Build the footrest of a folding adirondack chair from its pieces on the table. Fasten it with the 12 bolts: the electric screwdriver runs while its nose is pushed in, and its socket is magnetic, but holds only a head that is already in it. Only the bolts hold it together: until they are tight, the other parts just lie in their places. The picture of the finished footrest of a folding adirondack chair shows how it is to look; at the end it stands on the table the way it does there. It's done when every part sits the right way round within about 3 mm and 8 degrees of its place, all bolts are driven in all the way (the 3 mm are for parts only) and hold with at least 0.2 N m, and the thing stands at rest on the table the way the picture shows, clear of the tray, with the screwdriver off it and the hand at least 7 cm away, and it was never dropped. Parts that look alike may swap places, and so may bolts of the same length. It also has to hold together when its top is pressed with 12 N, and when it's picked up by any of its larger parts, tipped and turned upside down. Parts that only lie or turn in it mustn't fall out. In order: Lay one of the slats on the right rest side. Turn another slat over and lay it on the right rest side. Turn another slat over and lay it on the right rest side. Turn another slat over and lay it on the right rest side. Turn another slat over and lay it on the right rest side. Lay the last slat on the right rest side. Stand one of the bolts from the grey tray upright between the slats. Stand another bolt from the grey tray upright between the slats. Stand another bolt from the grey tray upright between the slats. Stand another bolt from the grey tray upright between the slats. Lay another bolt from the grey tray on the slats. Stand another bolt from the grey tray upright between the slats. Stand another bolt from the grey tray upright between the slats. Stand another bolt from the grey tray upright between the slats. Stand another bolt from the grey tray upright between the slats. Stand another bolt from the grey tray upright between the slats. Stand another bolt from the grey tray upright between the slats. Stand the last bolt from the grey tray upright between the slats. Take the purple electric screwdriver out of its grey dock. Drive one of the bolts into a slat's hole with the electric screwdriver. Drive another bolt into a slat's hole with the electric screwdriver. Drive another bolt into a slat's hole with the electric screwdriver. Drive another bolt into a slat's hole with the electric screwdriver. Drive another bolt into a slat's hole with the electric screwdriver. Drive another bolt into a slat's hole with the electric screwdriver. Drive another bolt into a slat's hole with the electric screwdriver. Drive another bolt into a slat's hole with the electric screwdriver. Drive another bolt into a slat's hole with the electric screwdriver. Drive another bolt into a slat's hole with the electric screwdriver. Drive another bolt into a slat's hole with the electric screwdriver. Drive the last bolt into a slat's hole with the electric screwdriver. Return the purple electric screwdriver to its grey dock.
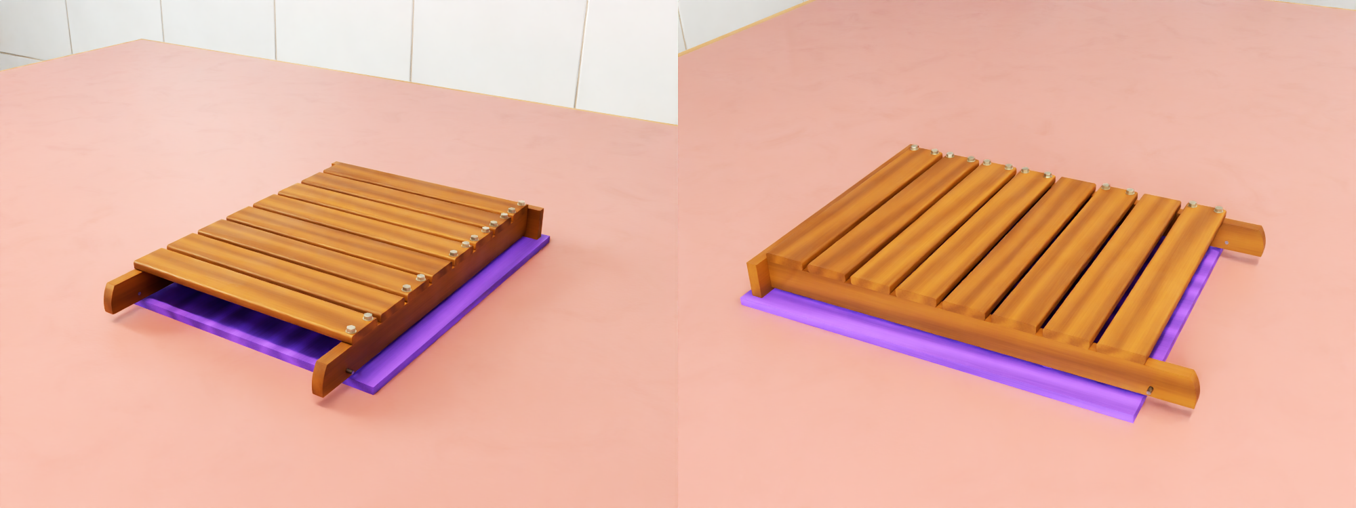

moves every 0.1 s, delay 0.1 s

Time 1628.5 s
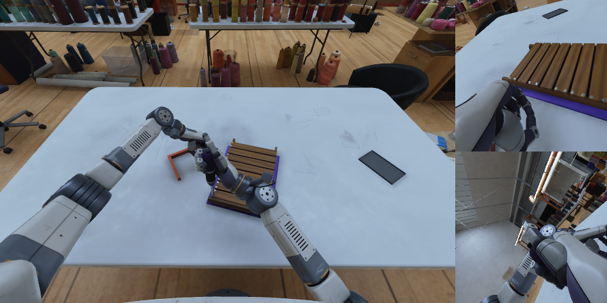C549 R473601325405475482486482597000t567595578i521536576m505534573r488533570l471545571e566638244 L475650368517594469413500451000t518459606i520448607m507455562r490457556l478458551e415603298 E500549

hold
hold
hold
hold
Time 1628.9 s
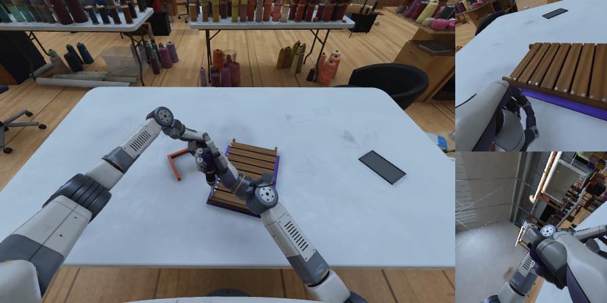C549 R473601325405475482486482597000t567595578i521536576m505534573r488533570l471545571e566638244 L475650368517594469413500451000t518459606i520448607m507455562r490457556l478458551e415603298 E500549

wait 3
R500501500
R499502499
R499503499
R498503498
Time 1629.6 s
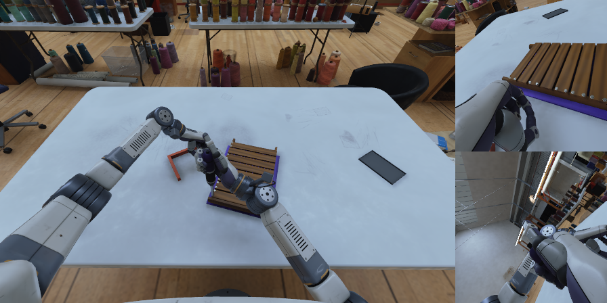C549 R473601325405475482486482597000t567595578i521536576m505534573r488533570l471545571e566638244 L475650368517594469413500451000t518459606i520448607m507455562r490457556l478458551e415603298 E500549

R498504499
R499504499
hold
R500503500
hold
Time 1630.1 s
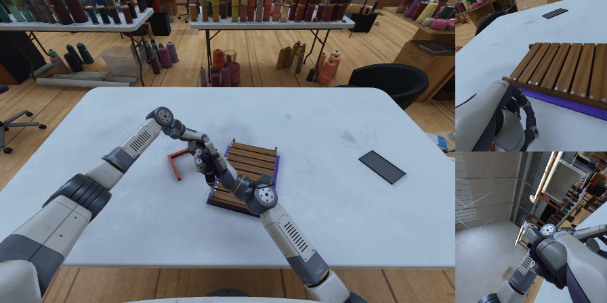C549 R472602324405476481486481597000t567595578i521536576m505534573r488533570l471545571e566638244 L475650368517594469413500451000t518459606i520448607m507455562r490457556l478458551e415603298 E500549

R500504501
hold
hold
hold
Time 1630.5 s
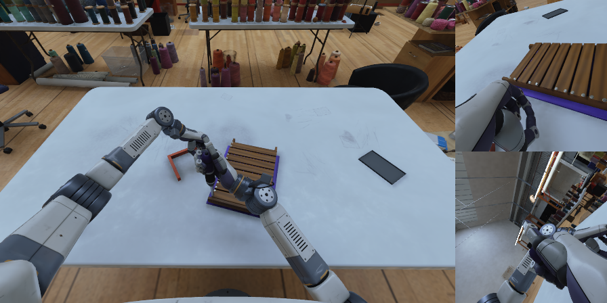C549 R472602324405476481486481597000t567595578i521536576m505534573r488533570l471545571e566638244 L475650368517594469413500451000t518459606i520448607m507455562r490457556l478458551e415603298 E500549

hold
hold
hold
R499504501
